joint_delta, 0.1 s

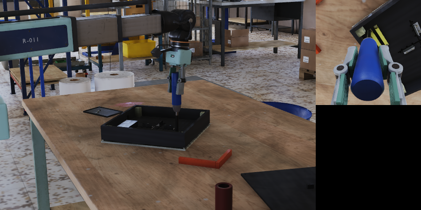R joints -13 91 131 131 -1 -98 -1, 724 155 202, -13 -3 -99, -25 97 0, 31. Torso joints 685. Base. Camera 16 -1396 583, 37 90 -25, 92 -39 -2

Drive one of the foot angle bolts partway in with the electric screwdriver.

R496510501501500491504490 B500500500
